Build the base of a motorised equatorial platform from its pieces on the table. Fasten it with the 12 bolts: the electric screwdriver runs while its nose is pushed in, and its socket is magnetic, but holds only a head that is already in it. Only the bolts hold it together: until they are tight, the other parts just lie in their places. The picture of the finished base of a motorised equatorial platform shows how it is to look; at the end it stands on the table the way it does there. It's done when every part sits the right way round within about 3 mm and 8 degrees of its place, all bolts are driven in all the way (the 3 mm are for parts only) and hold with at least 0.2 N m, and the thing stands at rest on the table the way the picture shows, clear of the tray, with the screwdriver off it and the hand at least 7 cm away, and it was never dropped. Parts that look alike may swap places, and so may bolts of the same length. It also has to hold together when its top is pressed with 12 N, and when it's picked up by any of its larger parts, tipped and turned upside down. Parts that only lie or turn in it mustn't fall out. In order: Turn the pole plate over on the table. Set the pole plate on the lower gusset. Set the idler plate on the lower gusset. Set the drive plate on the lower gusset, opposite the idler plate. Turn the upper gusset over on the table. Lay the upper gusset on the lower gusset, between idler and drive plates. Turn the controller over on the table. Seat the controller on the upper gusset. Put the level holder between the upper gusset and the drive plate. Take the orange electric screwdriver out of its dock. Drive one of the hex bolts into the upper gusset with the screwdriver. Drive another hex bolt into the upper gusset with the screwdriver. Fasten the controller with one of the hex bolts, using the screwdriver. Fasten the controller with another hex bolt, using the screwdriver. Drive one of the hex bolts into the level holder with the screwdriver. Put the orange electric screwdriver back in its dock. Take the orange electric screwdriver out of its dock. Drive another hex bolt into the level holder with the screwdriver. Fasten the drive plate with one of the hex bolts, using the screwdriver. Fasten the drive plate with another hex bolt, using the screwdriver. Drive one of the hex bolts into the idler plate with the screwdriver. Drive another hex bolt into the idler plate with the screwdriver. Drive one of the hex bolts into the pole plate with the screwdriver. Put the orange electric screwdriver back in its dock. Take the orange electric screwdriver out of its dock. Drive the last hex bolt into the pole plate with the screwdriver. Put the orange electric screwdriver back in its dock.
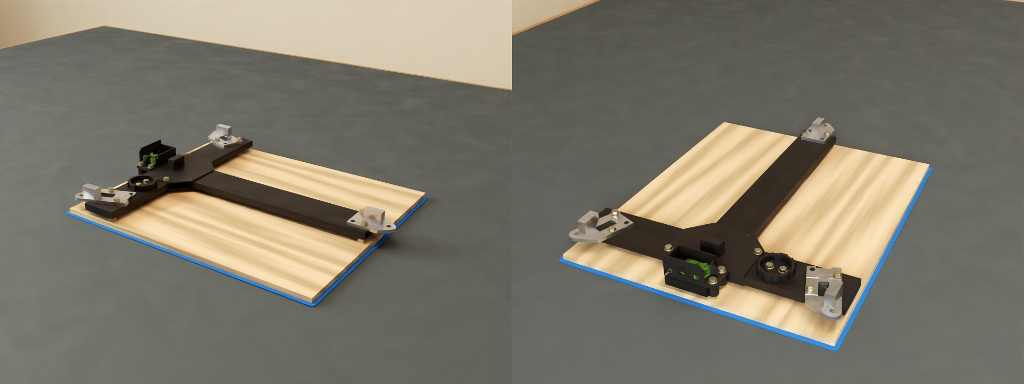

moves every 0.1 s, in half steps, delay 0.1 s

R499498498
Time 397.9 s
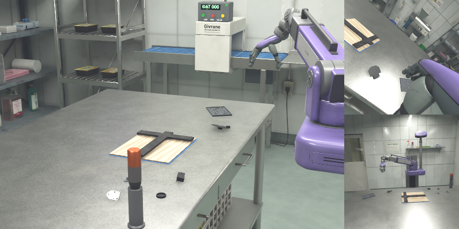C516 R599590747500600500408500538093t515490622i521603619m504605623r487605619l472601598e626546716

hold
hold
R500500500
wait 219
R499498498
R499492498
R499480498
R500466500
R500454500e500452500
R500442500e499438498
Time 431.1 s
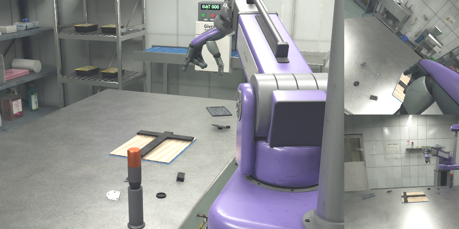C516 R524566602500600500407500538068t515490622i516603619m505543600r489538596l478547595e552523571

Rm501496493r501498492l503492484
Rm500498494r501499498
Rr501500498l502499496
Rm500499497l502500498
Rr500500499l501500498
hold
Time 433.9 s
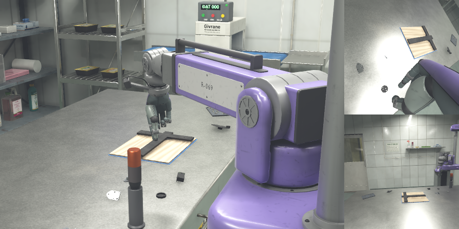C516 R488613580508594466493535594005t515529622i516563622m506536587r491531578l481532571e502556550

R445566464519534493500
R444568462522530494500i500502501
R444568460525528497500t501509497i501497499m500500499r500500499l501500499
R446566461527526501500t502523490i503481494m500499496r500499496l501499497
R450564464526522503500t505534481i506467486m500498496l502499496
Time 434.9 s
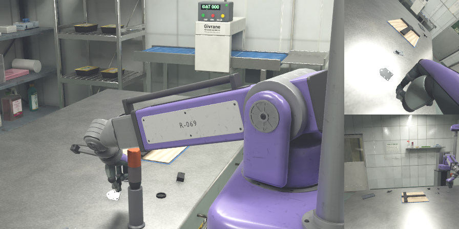C516 R462646565502600499536500593000t517546617i517554620m506535582r492530573l483531564e474588523

Rm500501503r500501503
Rr500501503
Rm500500503r499501503
Rm500500502l500501502
hold
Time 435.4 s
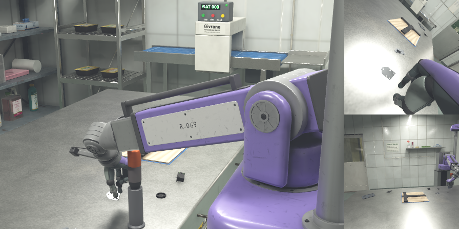C516 R462647565501600499537500593002t515533622i516563622m506536586r491531577l482532569e474589523

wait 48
R499498498
R497498493 B500497500
R491500486 B499493499
R490500485 B498491499
R488498479 B498489499
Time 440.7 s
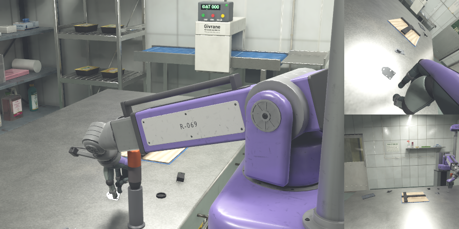C516 R462647564502600499537500593003t515532622i516563622m506536587r491532578l481532570e473589523

R486498476 B498488498
R484500476 B498487498
R487500477500498500500 B498488499
R489498481 B499490499
R493498486 B499492499
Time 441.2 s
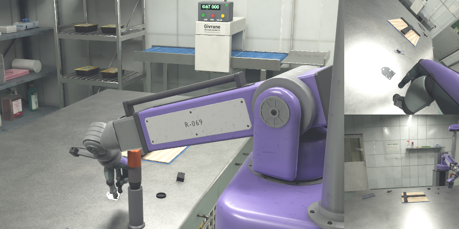C516 R462647564502600500536500593003t515532622i516563622m506536587r491532578l481532570e474589523

R494500492
hold
R499498498
hold
hold
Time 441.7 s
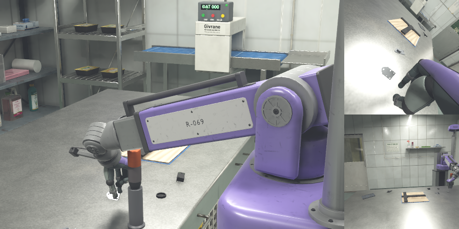C516 R462647564501600500537500593003t515532622i516563622m506536587r491532578l481532570e474589524

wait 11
R502492499
R502482499
R502466499
R503452501
R501436502
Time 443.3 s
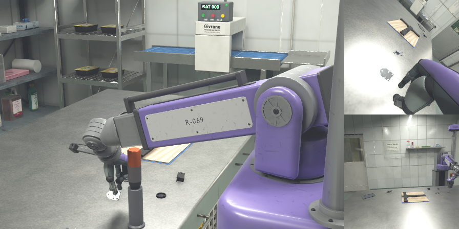C516 R462643564501600499536500593003t515532622i516563622m506536587r491532578l481532570e475586524

R500428500
R501436497
R502452499
R500472500
hold
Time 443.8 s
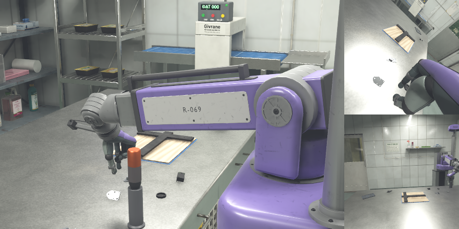C516 R462627564501600500536500593003t515532622i516563622m506536587r491532578l481532570e475573523

hold
R501498502
hold
hold
B500499500
B499494500
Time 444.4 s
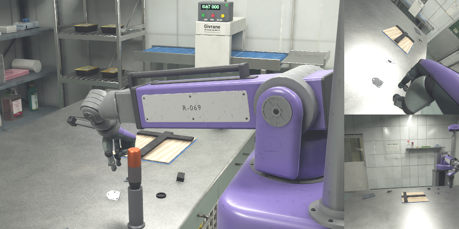C516 R462626564501600499537500593003t515532622i516563622m506536587r491532578l481532570e475572523

B498485500
B496474500
B495464499
B494456499
B492449499
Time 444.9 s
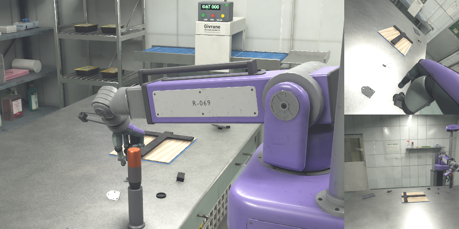C516 R469626576502600500537500593003t515532622i516563622m506536587r491532578l481532570e481572533

B491442499
B491439499
B491436499
B491434499
B491435500
